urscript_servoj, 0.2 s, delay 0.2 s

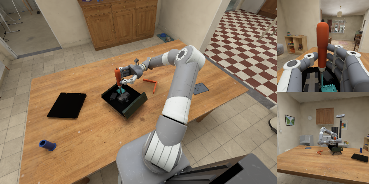R joints 52 61 39 88 -5 122 -82, 539 7 228, -27 96 3, 96 27 -3, 23, tips 0 -26 175, 30 20 178, 0 20 178, -30 21 178. Torso joints 671. Base. Camera 9 124 774, 56 -26 -79, -42 -91 0
servoj([0.9024, 1.0639, 0.6887, 1.5355, -0.0882, 2.1342, -1.4264])
rq_move(217)
set_thumb([0.000, -0.026, 0.175])
set_index([0.030, 0.020, 0.178])
set_middle([0.000, 0.020, 0.178])
set_ring([-0.030, 0.021, 0.178])
set_torso([0.671])
set_base([0.000, 0.000, 0.0000])

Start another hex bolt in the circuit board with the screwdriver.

servoj([0.9051, 1.0698, 0.6889, 1.5284, -0.0962, 2.1406, -1.4290])
rq_move(242)
set_thumb([0.000, -0.003, 0.167])
set_index([0.030, 0.008, 0.174])
set_middle([0.000, 0.007, 0.174])
set_ring([-0.030, 0.009, 0.173])
set_base([0.000, 0.000, -0.0003])
